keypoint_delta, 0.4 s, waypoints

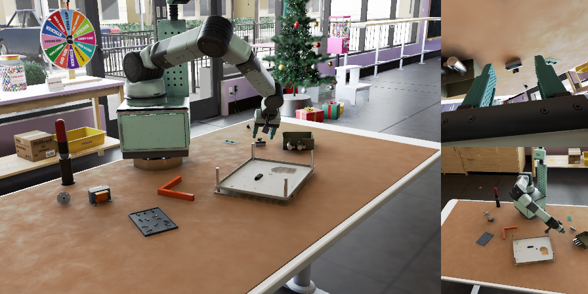R 158 479 1689, -10 81 58, -99 -10 -4, 58. Camera 572, -1 30 95, 100 2 0

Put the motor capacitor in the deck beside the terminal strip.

R508591602489450554491466531
